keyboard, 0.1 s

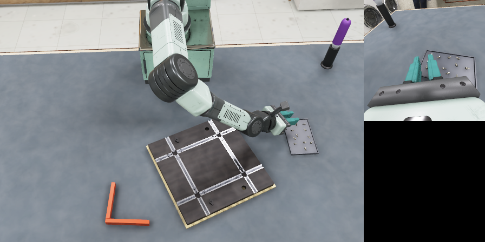R 387 1020 746, 80 44 41, 46 0 -89, 20. Camera 1071, 0 81 58, 100 0 0

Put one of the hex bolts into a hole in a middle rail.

> f6 e1
